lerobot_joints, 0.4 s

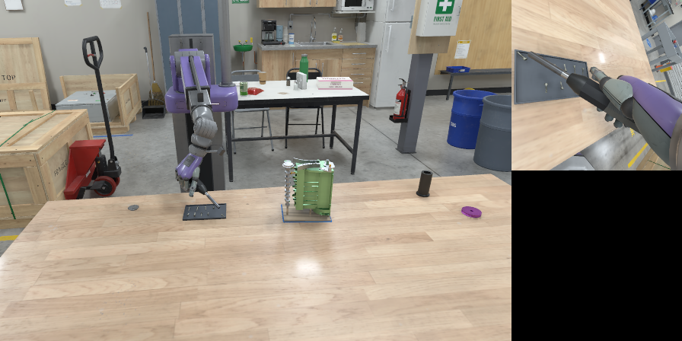R joints -9 75 105 -26 -69 60, 646 31 51, -25 5 -97, 67 -71 -21, 0, tips 66 96 79, 21 44 88, 5 35 83, -11 31 77, -27 39 73. Torso joints 679. Base. Camera 1829 171 659, -91 7 -42, 8 100 -1
{"j1.pos": -8.9, "j2.pos": 75.4, "j3.pos": 104.7, "j4.pos": -26.3, "j5.pos": -68.6, "j6.pos": 60.2, "grip.pos": 0, "thumb_x.pos": 65.5, "thumb_y.pos": 96.0, "thumb_z.pos": 78.9, "index_x.pos": 21.3, "index_y.pos": 43.6, "index_z.pos": 88.5, "middle_x.pos": 4.7, "middle_y.pos": 34.7, "middle_z.pos": 82.5, "ring_x.pos": -10.8, "ring_y.pos": 31.2, "ring_z.pos": 77.1, "little_x.pos": -27.5, "little_y.pos": 38.7, "little_z.pos": 72.7, "t1.pos": 678.7, "forward.pos": 0.0, "left.pos": 0.0, "turn_left.pos": 0.0}

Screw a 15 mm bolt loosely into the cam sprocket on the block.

{"j1.pos": -6.1, "j2.pos": 76.7, "j3.pos": 134.0, "j4.pos": -15.0, "j5.pos": -78.9, "j6.pos": 57.9, "grip.pos": 0, "thumb_x.pos": 64.4, "thumb_y.pos": 95.3, "thumb_z.pos": 80.1, "index_x.pos": 21.4, "index_y.pos": 41.9, "index_z.pos": 84.1, "middle_x.pos": 4.8, "middle_y.pos": 34.0, "middle_z.pos": 77.4, "ring_x.pos": -10.7, "ring_y.pos": 31.3, "ring_z.pos": 73.0, "little_x.pos": -27.4, "little_y.pos": 38.7, "little_z.pos": 71.3, "t1.pos": 678.8, "forward.pos": -0.2, "left.pos": -0.2, "turn_left.pos": 0.0}
